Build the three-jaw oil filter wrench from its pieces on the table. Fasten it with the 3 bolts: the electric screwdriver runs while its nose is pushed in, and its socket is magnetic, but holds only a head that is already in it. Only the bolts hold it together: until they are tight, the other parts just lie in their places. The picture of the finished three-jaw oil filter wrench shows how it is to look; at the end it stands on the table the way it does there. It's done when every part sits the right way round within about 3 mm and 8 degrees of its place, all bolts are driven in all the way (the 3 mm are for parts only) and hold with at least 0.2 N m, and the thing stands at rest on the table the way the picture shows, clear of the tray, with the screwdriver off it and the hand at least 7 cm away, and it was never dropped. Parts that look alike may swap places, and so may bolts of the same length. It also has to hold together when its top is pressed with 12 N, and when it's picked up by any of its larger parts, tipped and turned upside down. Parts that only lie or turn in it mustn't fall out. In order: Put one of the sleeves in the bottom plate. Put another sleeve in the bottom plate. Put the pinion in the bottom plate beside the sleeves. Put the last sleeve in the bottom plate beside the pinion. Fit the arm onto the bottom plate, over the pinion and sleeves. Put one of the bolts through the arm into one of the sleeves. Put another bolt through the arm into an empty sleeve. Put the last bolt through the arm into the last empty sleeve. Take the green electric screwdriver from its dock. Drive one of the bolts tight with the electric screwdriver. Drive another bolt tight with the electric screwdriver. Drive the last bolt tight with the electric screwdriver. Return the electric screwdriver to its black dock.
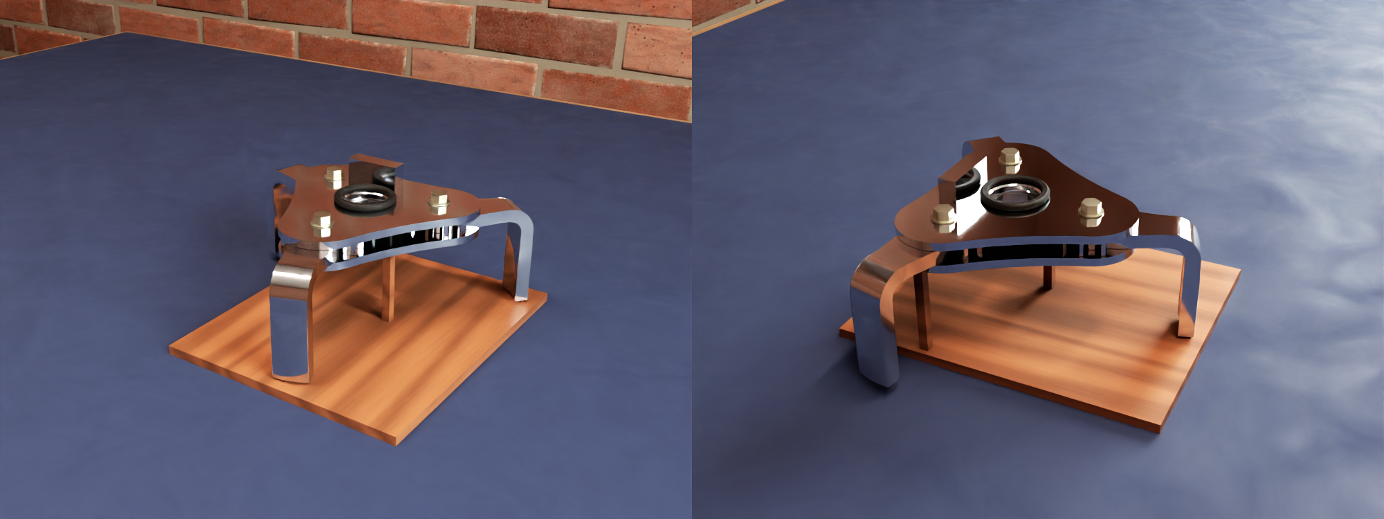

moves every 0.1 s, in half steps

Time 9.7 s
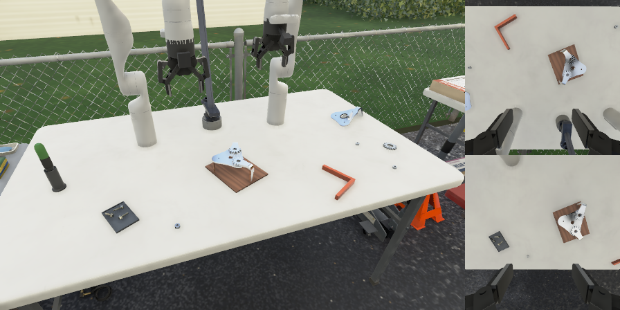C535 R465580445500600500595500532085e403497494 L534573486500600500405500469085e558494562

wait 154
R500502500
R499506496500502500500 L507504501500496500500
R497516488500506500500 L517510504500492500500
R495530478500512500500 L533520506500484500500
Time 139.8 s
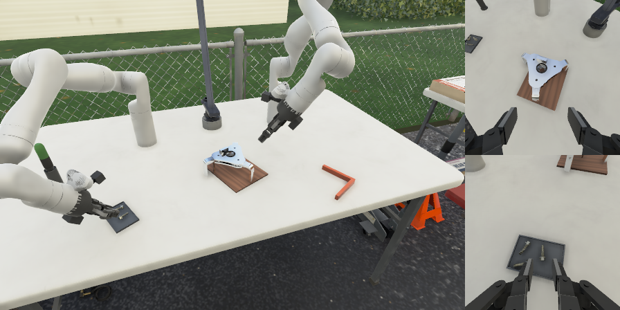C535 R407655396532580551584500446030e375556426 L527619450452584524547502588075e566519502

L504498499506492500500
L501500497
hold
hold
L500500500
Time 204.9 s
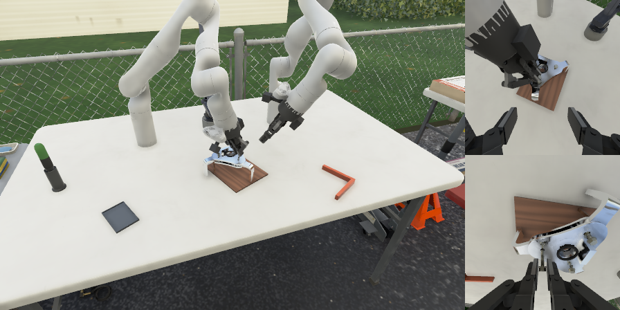C535 R503641457525593528425500567013e474528501 L527619449452584524545500589075e566519501

R500506500
Re507508501
R501502497
R501500497
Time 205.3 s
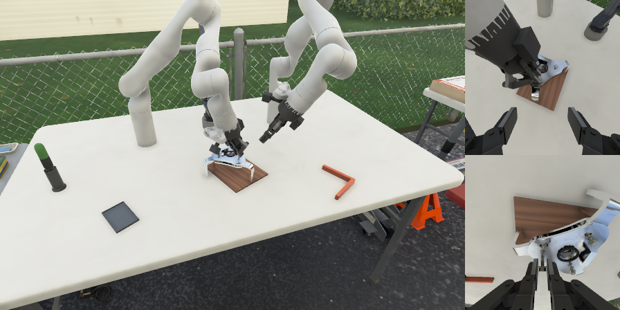C535 R503642457525593528425500567013e475529501 L527619449452584524545500589075e566519501

R501500497
hold
R500500500503500497500
R498502501508500493500
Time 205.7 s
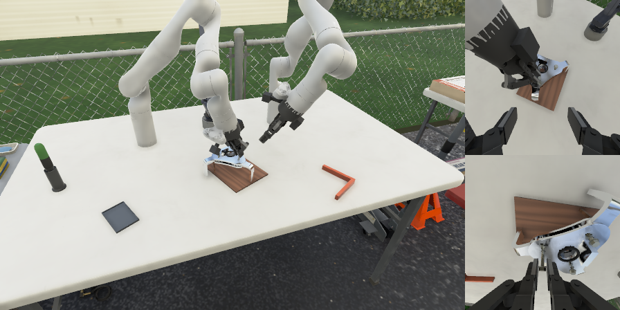C535 R503642456527592529426500567013e475529501 L527619449452584524545500589075e566519501

R496502500513500488500
R495502498518500486500
R495502498521500483500
R496504495520500481500
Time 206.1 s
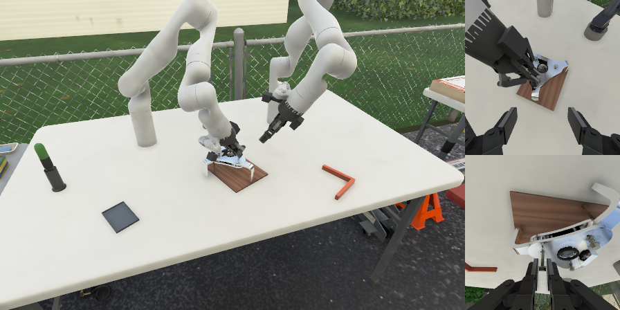C535 R502643456536584540426500567013e473531490 L527619449452584524545500589075e566519501

R496504495519500482500
R496504495516500485500
R496504495513500488500
R496504495511500491500
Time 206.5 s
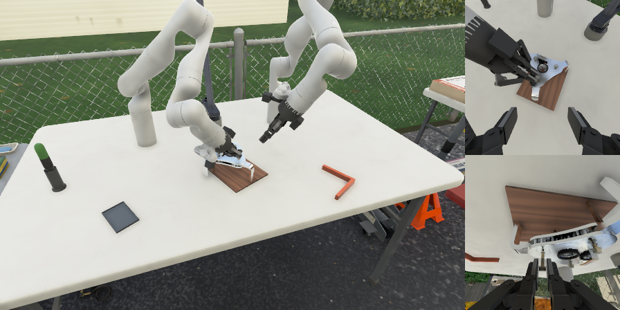C535 R502644455544575549425501567013e470534478 L527619449452584524545500589075e566519501

R496504495510500492500
R499502496
hold
R500502500
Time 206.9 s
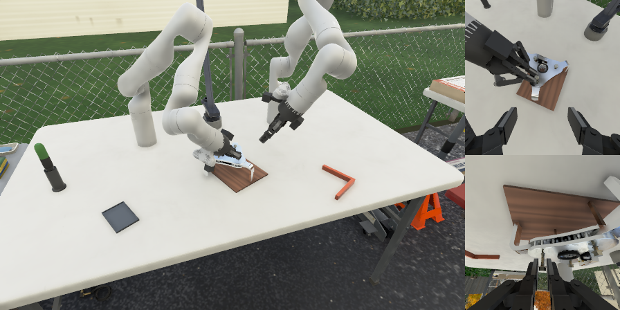C535 R501644454547572552425500567013e469537473 L527619449452584524545500589075e566519501

R498502501500500500500
R500504500
R500506500
R500506500
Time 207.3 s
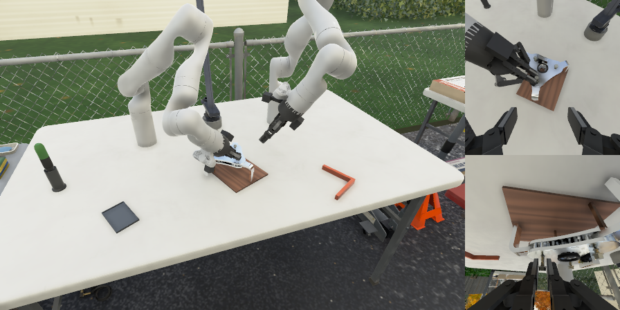C535 R501645454547572552425500567013e470537473 L527619449452584524545500589075e566519501

R500504500
hold
hold
hold
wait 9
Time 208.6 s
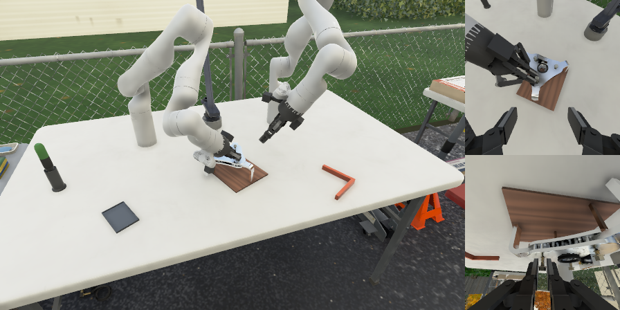C535 R501645454547572552425501567013e470537473 L527619449452584524545500589075e566519501

hold
hold
hold
hold
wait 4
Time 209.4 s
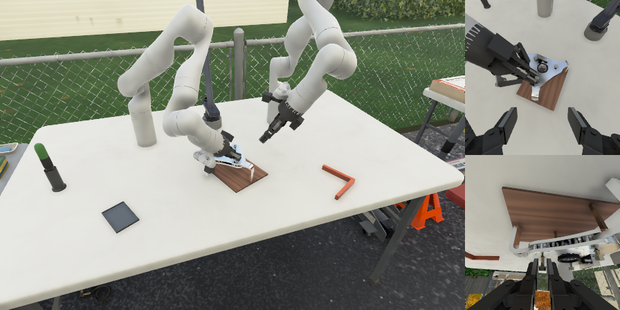C535 R501645454547572552425501567013e470537473 L527619449452584524545500589075e566519501

hold
hold
hold
hold
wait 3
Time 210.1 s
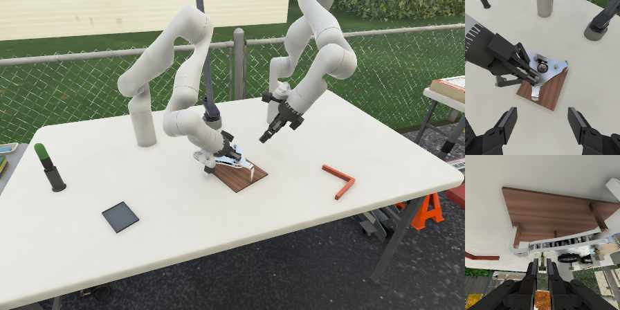C535 R501645454547572552425501567013e470537473 L527619449452584524545500589075e566519501

hold
hold
hold
hold
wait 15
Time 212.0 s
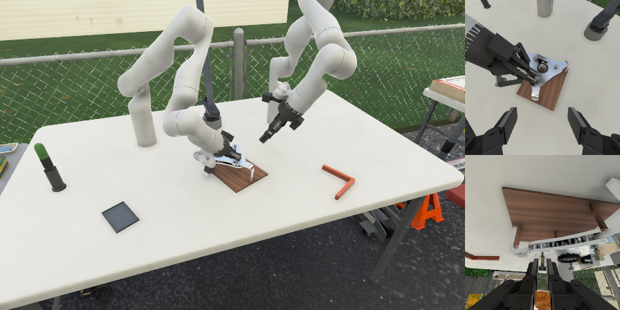C535 R501645454547572552425501567013e470537473 L527619449452584524545500589075e566519501

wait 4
R500500500500500500514
R500500500500500500508
hold
hold
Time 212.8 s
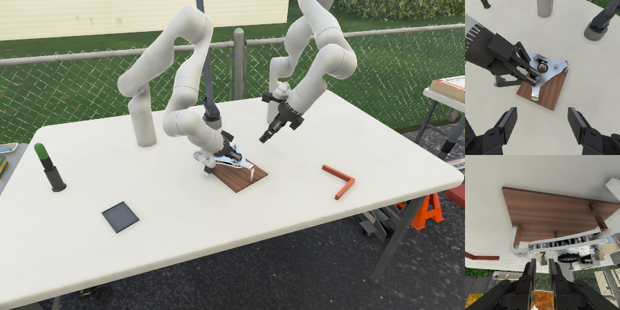C535 R501645454547572552425501567021e470537473 L527619449452584524545500589075e566519501

hold
R500496500
R501492502
R501486502e502494510
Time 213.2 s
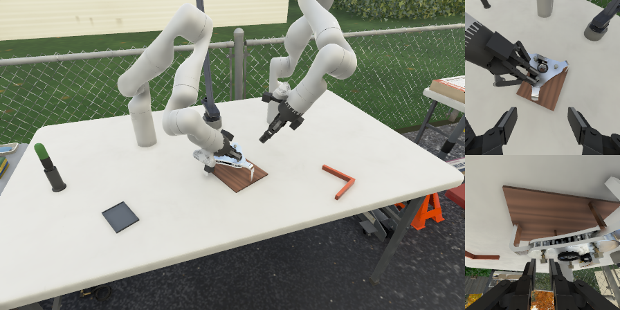C535 R501644455547572551425501567021e469537473 L527619449452584524545500589075e566519501

R498482501
R493476499
R481474497499500503500
R465474495497500503500
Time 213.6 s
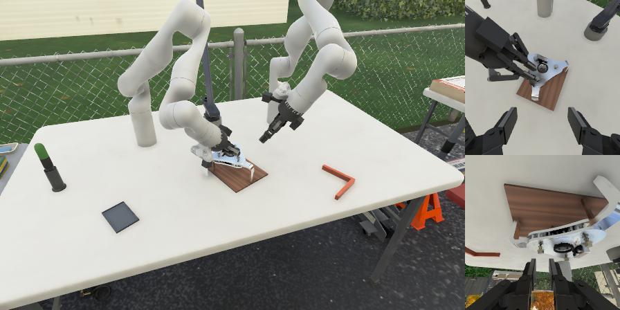C535 R499639454546573551425500567021e468534475 L527619449452584524545500589075e566519501

R448476493493500505530
R425478489492500507500
R409480489490500508500e471468509
R399482491491500510500
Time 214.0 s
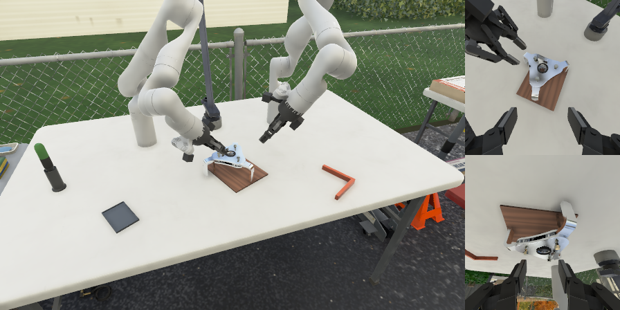C535 R482635452543578546426501567051e462527477 L527619449452584524545500589075e567520501

R396482494491498510500
R393484491489498511500
R393486491489500511500e466470507
R391486492489500511500
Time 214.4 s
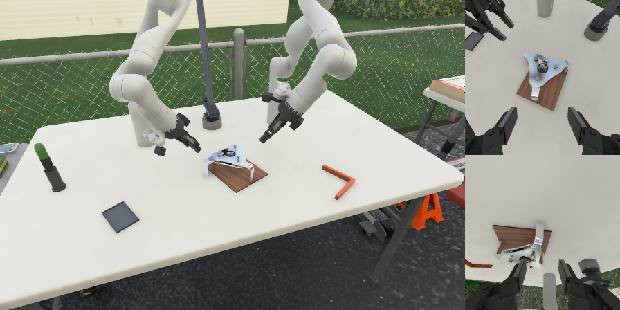C535 R460631451537584540426501567051e454520478 L527619449452584524545500589075e567520501

R391486492489498511500
R390486490490498513500e465476503
R390486490490500513500
R389484487489500511500
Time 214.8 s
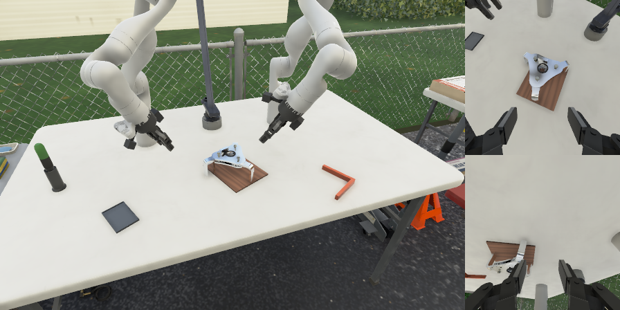C535 R436628449531589533426501567051e446514479 L527619449452584524545500589075e567520501

R389484487489498511500e464482497
R389482487490498513500
R390480488490500513500
R391480486489500511500
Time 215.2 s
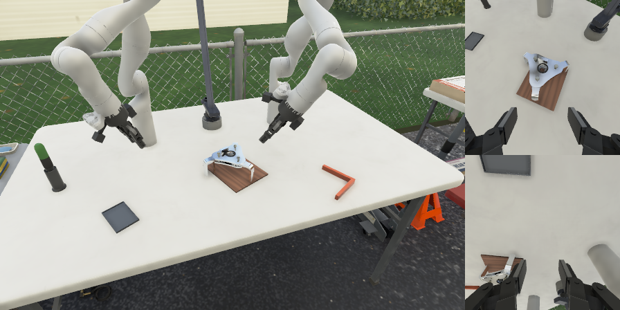C535 R413624447524593526425501567051e437509479 L527619449452584524545500589075e567519501

R391482486489500511500e466490490
R391482486489500511500
R392482490489500511500
R392482490489500511500
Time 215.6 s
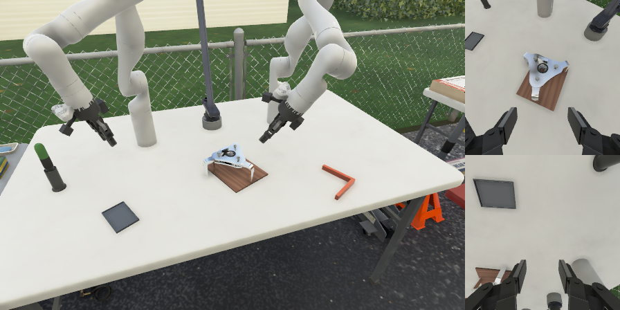C535 R390620445518597518425501567051e428507477 L527619449452584524545500589075e567519501

R395482491489500511500
R394482489490500513500e468498485
R394480489489500511500
R394480489489500511500
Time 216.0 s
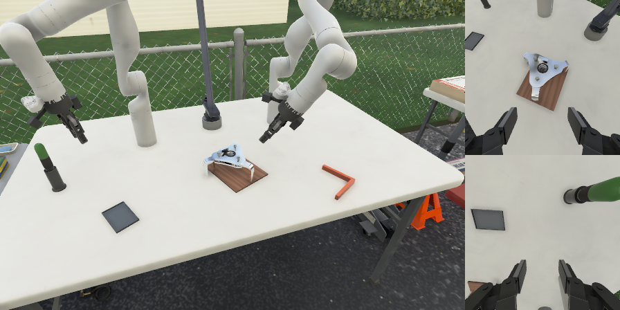C535 R368616442511599511425501567051e420506475 L527619449452584524545500589075e567519501

R392480488489500511500
R393484487491498510500e462506474
R396488488491500510500
R409492487491500510500
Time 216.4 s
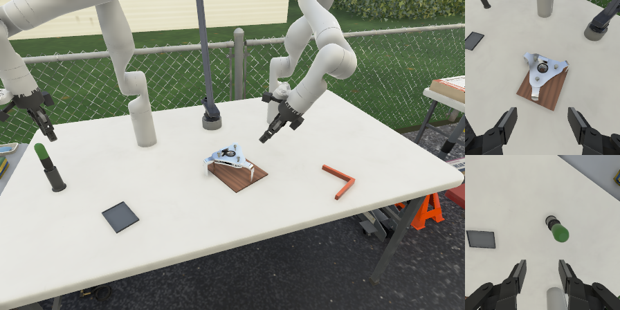C535 R345613440504600504425500567051e410506470 L527619449452584524545500589075e567519501

R423496490490500508500
R444500495493500505500
R462504498495500504500
R482508499497500503500
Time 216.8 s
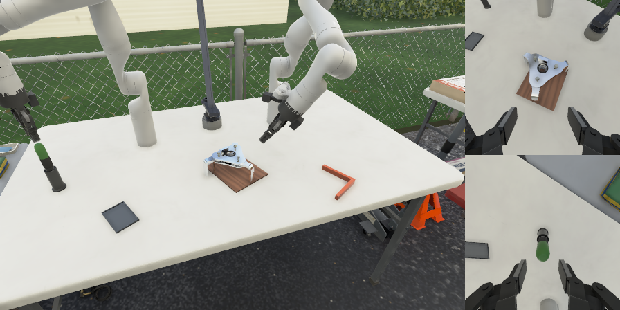C535 R335613439501600500425500566051e404507467 L527619449452584524545500589075e566519501

R494506500
hold
R500500500
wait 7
R500502500500500500493e504504494
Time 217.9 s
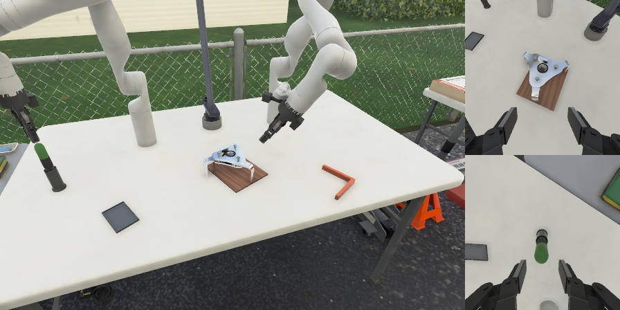C535 R334614439500600500425500566051e404507467 L527619449452584524545500589075e566519501

R501508502
R503518501
R503528501
R503536501
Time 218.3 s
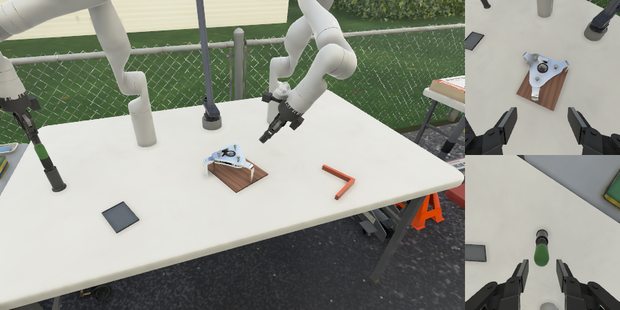C535 R335617439500600500425500566044e404508465 L527619449452584524545500589075e566519501

R503538501
R503538501
R501536497
R502534499
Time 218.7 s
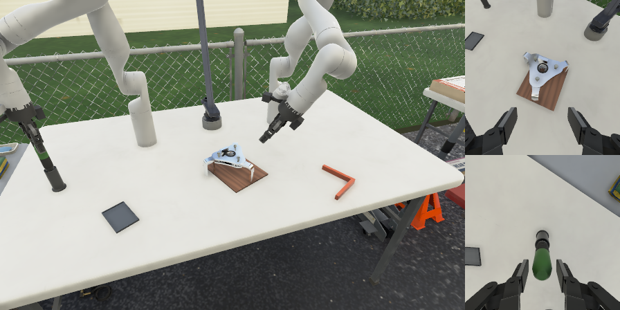C535 R335626439500600500425500566044e403510462 L527619449452584524545500589075e566519501

R500532500
R500534500
R502534499e498514479
R500528500
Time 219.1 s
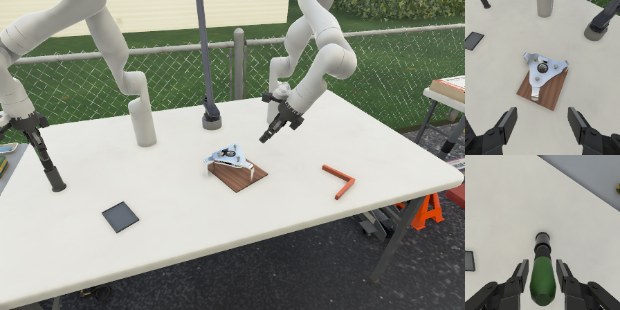C535 R335633439500600500425500566044e401513458 L527619449452584524545500589075e567519501

R501520502
R499512503
R501506502
hold
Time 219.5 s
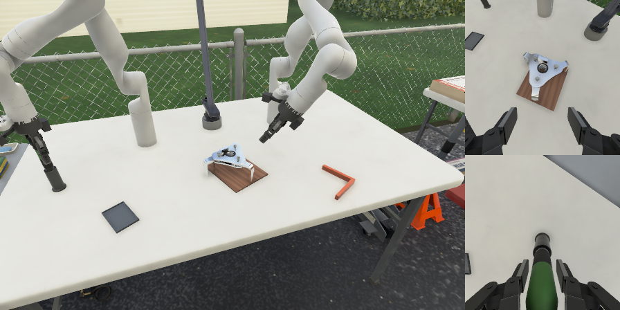C535 R335636439500600500425500566044e401514456 L527619449452584524545500589075e566519501

hold
R500498500500500500470
hold
hold
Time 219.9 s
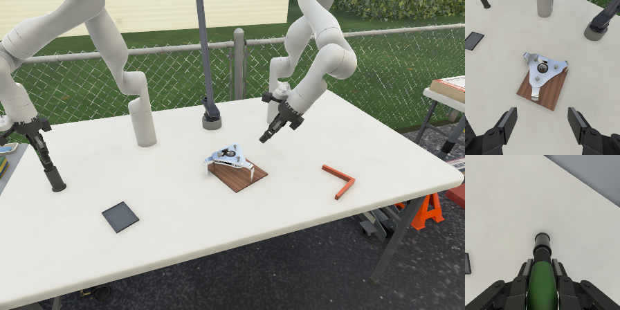C535 R335636439500600500425500566030e401514456 L527619449452584524545500589075e566519501

hold
hold
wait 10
R500496500
R499490498
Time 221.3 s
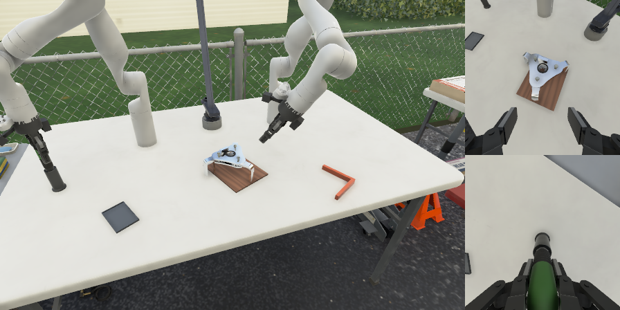C535 R335636440500600500425500566030e401514456 L527619449452584524545500589075e566519501

R499478498
R499468498
R500458500
R501448502
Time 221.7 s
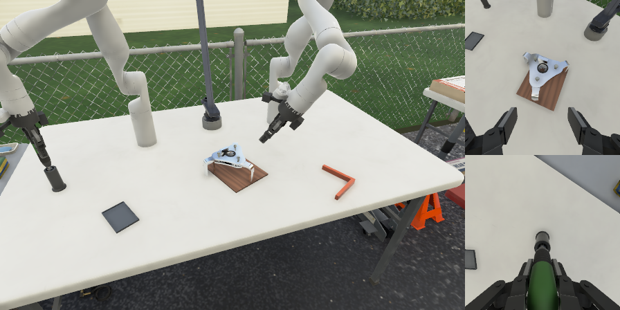C535 R335628439500600500425500566030e402512460 L527619449452584524545500589075e566519501

R500442500
R499438498e512486523
R501438497
R507438497
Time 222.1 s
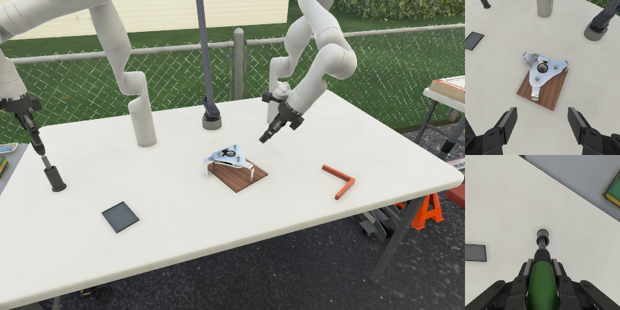C535 R336615439500600499425500566030e405508466 L527619449452584524545500589075e567520501

R516446502
R527454504500498500500
R548466507500496500500
R566476508500496500500e540480555
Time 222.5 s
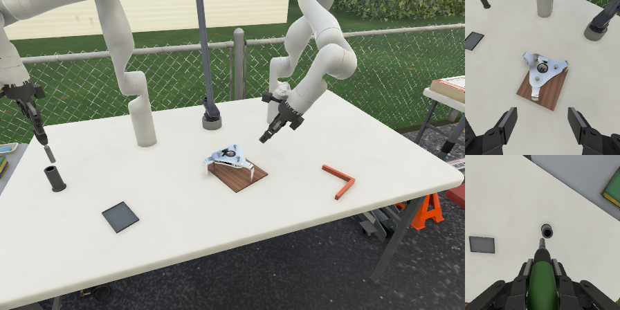C535 R343607440500600499424500565030e409503475 L527619449452584524545500589075e567520501

R582488512502496499500
R590494513502494499500
R591500513502494499500
R591500511502494499500e528486569
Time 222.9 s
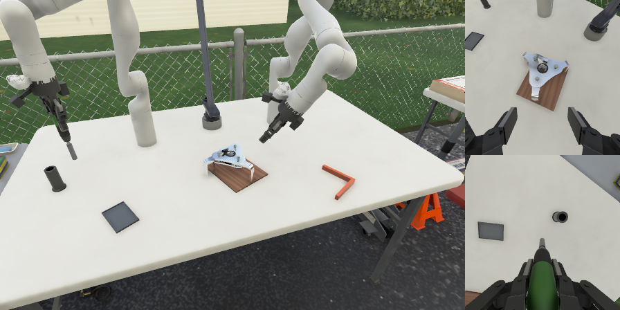C535 R362606443500600499422500562030e417499491 L527619449452584524545500589075e567520501

R588500510500494500500
R587500508500494500500e530496553
R589502507502494499500e547504537
R596500509502494499500
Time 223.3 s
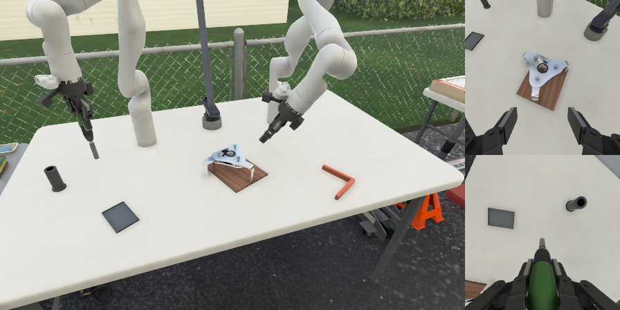C535 R380606444499600500419500559030e424498502 L527619449452584524545500589075e567520501

R600500512502494499500e561512540
R604500512502494499500
R606502511502494499500
R606500511499494498500
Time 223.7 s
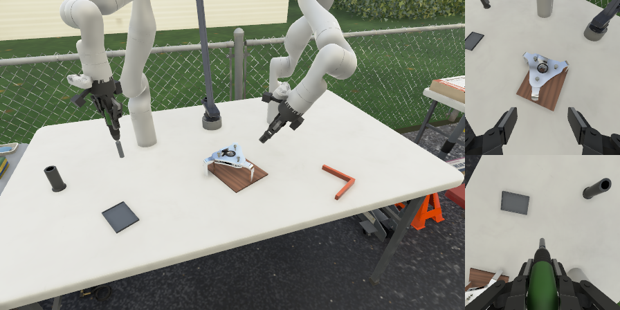C535 R402606446499600500417499556030e438502511 L527619449452584524545500589075e567520501

R607500513499492498500
R608500512500492500500
R610502510502494499500
R607502509501494497500
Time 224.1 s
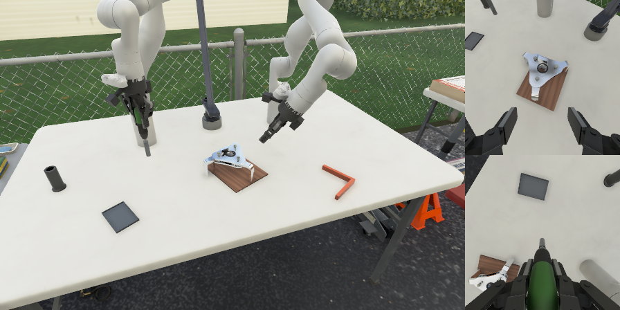C535 R425607449499600500414499552030e450507520 L527619449452584524545500589075e566520501

R603500510499494498500e543528532
R603498510500492500500
R603498508500492500500
R603500510501494497500
